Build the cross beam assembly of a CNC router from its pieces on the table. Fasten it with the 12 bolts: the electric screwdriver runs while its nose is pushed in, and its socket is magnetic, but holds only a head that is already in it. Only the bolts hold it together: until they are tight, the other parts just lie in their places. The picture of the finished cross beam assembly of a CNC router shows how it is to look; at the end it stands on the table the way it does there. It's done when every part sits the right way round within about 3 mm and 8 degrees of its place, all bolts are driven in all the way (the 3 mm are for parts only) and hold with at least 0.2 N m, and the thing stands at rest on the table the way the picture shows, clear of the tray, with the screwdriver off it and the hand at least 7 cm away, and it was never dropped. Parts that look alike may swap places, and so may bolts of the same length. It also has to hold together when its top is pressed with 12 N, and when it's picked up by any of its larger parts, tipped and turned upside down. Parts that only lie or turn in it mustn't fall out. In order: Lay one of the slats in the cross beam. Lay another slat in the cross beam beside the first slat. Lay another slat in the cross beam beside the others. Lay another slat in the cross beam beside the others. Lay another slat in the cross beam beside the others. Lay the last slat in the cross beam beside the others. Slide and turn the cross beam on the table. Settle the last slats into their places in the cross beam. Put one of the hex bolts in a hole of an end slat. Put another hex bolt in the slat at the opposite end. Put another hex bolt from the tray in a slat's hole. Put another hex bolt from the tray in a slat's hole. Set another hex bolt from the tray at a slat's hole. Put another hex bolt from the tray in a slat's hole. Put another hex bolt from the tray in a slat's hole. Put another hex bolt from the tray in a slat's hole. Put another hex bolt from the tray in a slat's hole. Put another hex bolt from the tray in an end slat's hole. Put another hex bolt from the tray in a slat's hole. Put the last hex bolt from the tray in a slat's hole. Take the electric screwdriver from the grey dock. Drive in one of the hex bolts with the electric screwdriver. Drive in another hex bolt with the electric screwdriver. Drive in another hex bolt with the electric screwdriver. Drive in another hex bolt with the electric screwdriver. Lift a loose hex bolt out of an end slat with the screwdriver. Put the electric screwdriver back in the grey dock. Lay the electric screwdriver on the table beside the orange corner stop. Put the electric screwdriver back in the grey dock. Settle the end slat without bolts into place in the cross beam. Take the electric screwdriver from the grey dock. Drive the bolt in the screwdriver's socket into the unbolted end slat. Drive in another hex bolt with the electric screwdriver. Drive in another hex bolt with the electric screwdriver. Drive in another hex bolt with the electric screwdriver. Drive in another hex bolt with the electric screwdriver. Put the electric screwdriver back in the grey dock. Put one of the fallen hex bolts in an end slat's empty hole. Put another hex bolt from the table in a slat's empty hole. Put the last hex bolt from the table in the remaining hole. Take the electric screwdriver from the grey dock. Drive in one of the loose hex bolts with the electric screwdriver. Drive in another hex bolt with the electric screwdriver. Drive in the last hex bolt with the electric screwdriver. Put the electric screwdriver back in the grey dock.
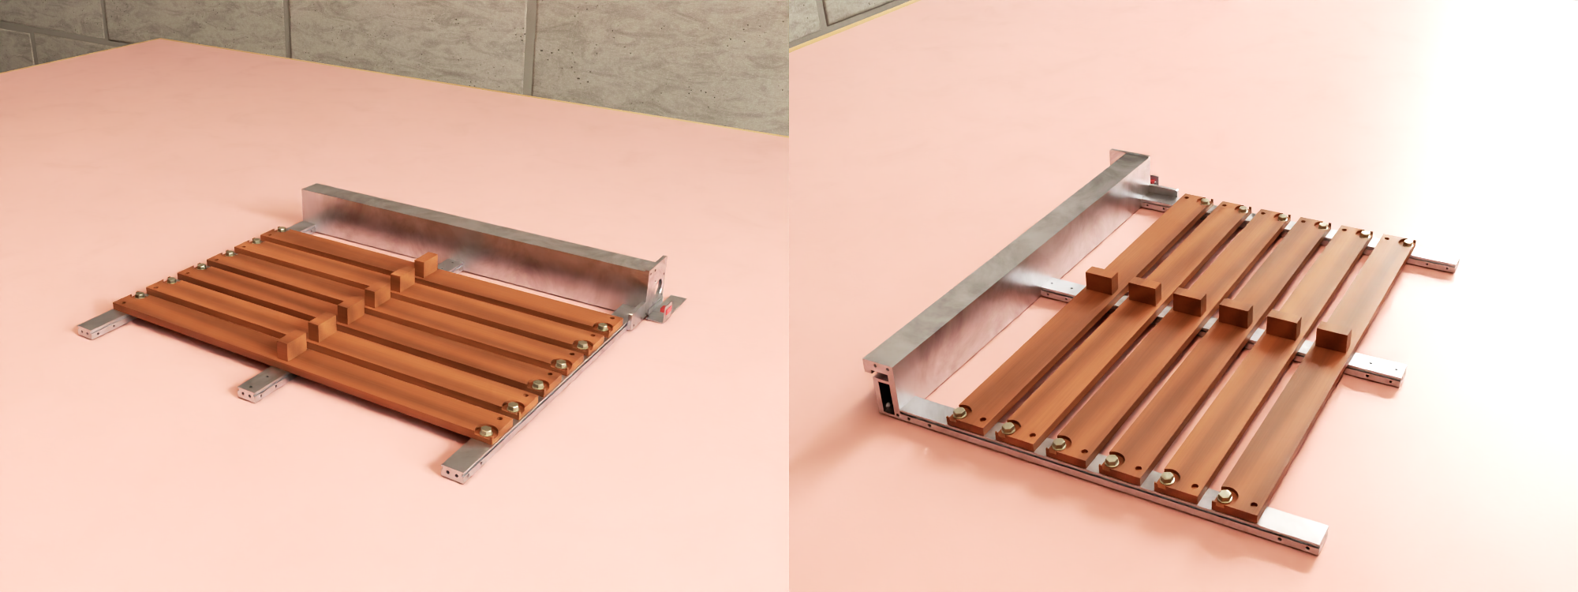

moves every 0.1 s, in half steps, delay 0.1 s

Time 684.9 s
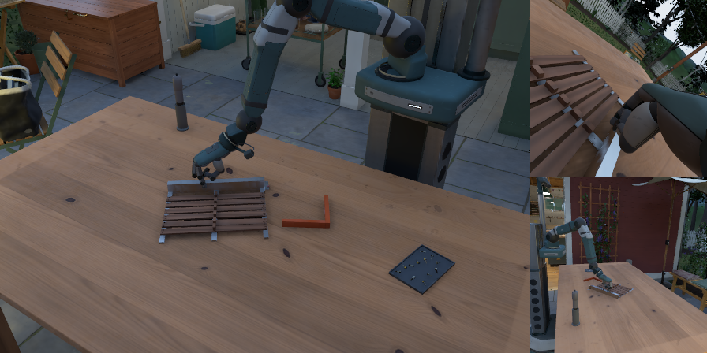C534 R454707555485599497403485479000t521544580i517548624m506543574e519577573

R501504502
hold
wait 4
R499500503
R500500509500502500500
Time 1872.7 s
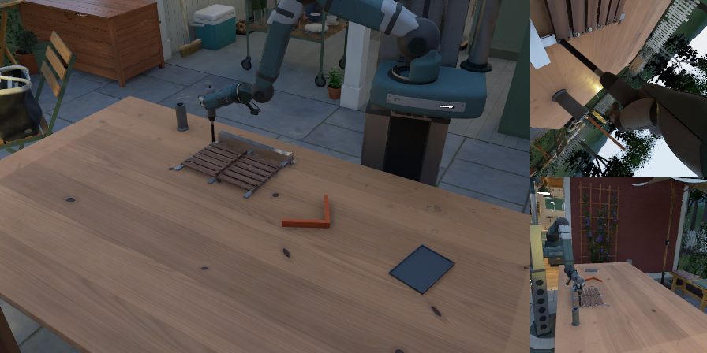C534 R446674642442516580421512440000t535562604i520536569m505535571e529576608

hold
hold
hold
hold
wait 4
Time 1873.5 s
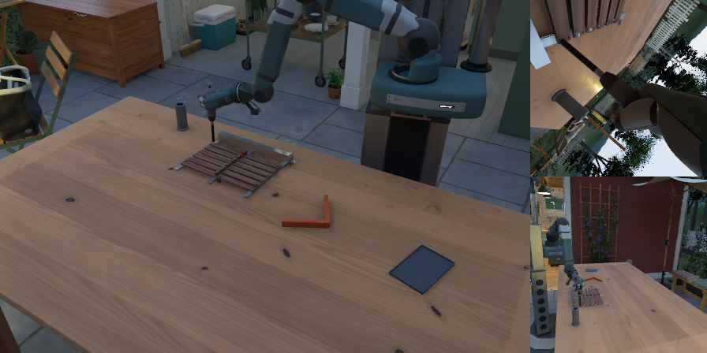C534 R446674642442516580421512440000t535562604i520536569m505535571e529576608

hold
hold
hold
hold
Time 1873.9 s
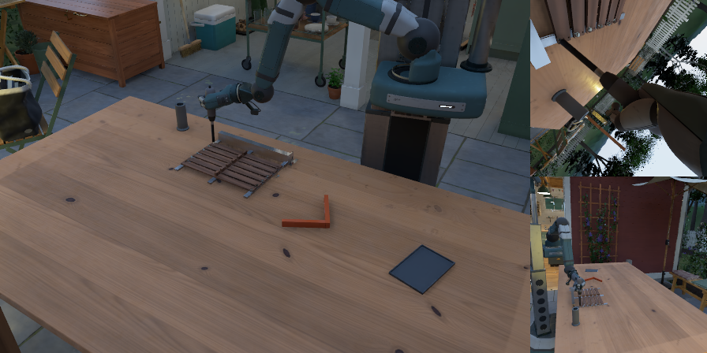C534 R446674642442516580421512440000t535562604i520536569m505535571e529576608

hold
hold
hold
hold
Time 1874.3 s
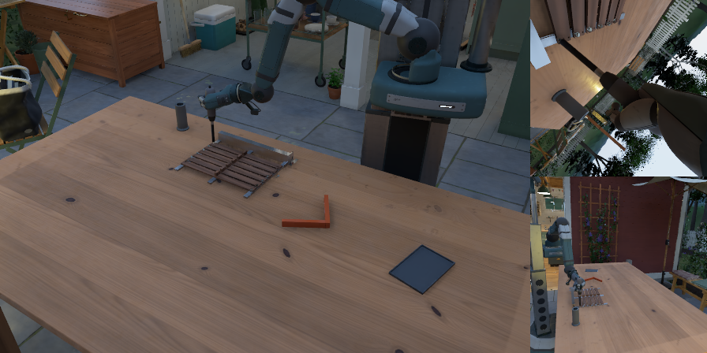C534 R446674642442516580421512440000t535562604i520536569m505535571e529576608

hold
hold
hold
hold
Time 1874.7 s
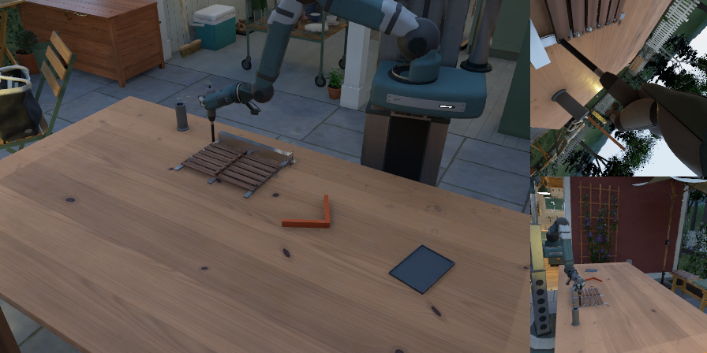C534 R446674642442516580421512440000t535562604i520536569m505535571e529576608

hold
hold
hold
hold
hold
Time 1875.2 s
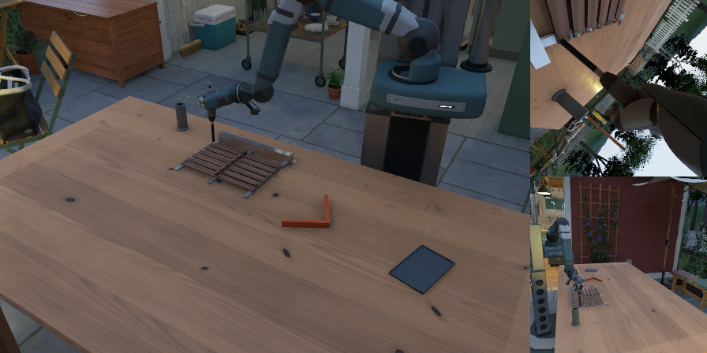C534 R446674642442516580421512440000t535562604i520536569m505535571e529576608

hold
hold
hold
hold
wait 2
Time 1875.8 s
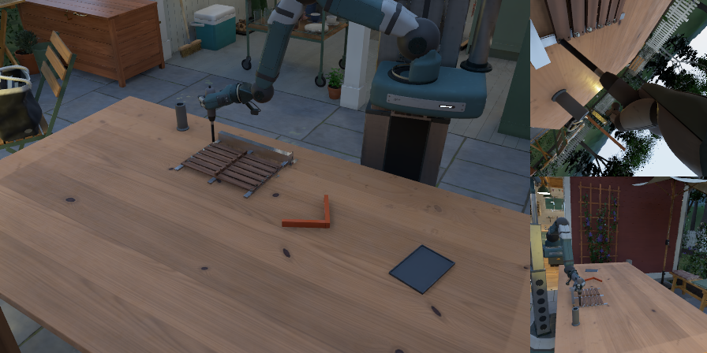C534 R446674642442516580421512440000t535562604i520536569m505535571e529576608

hold
hold
hold
Rm501507483
hold
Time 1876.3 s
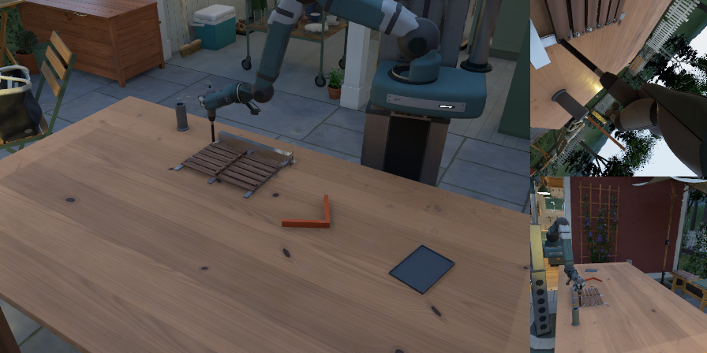C534 R446674642442516580421512440000t535562604i520536569m505535571e529576608

hold
R500500500
R500496500
R498496501
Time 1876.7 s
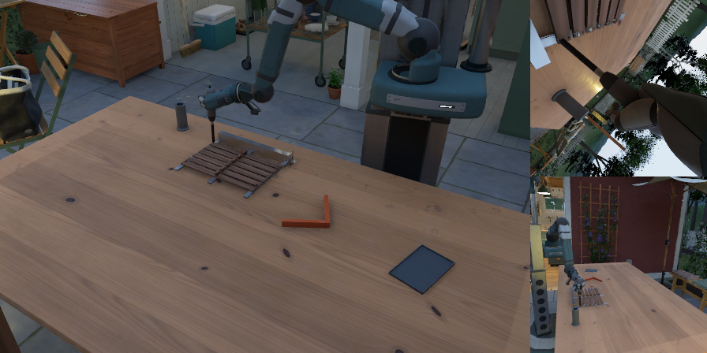C534 R446674642442516580421512440000t535562604i520536569m506535571e529576608

R496496500
hold
R500500500
Ri500510490
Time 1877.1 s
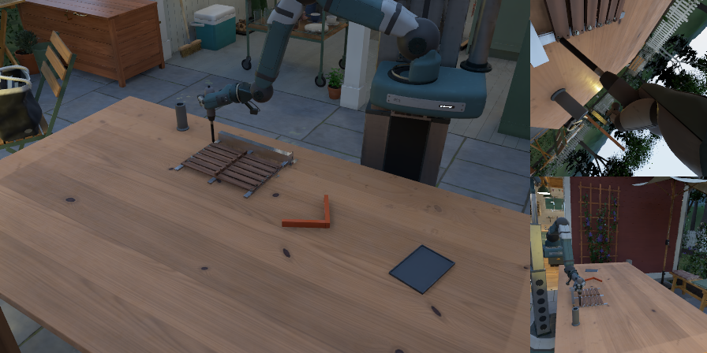C534 R445674642442516580421512440000t535562604i520536569m506535571e529576608

R500500500
R500502500
hold
hold
